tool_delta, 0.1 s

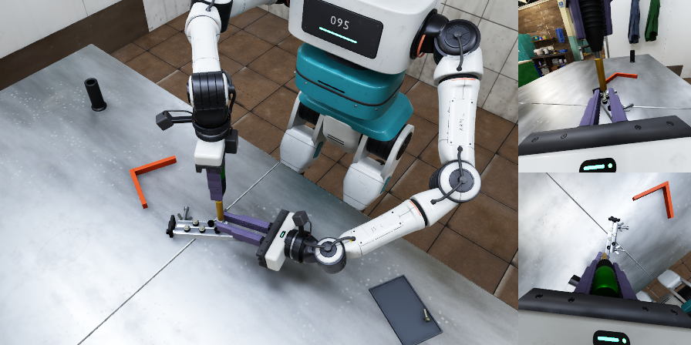R -81 740 589, 0 100 0, 9 0 100, 36. L -72 868 584, -88 19 45, 45 -1 89, 20. Base. Camera 1723, 1 76 65, 100 -1 0

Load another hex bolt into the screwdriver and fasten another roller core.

R502502498500500500464 L493500491 B500500500
